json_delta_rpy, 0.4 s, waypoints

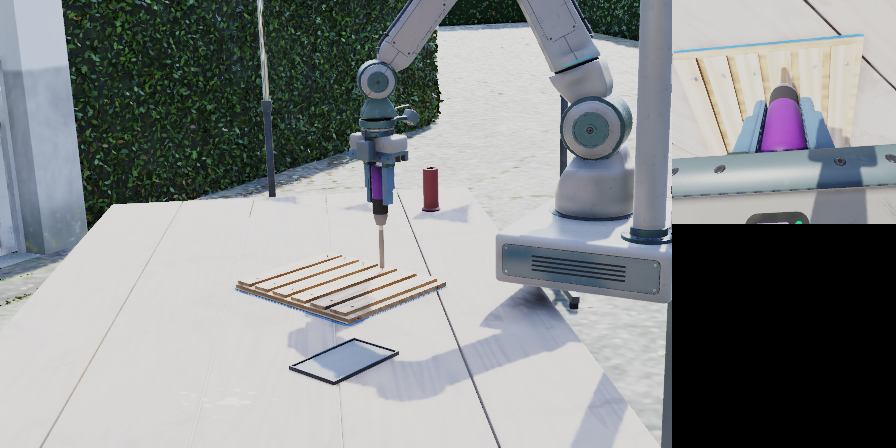R 426 163 165, 0 0 -100, -97 24 0, 31. Base. Camera -453 1706 574, 52 -82 -25, -85 -53 -4

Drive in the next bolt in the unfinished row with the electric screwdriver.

{"arm": {"position": {"x": -0.1, "y": -0.1, "z": -3.5}, "rotation": {"roll": 0.0, "pitch": 0.1, "yaw": -0.1}, "grip": 0.01}}
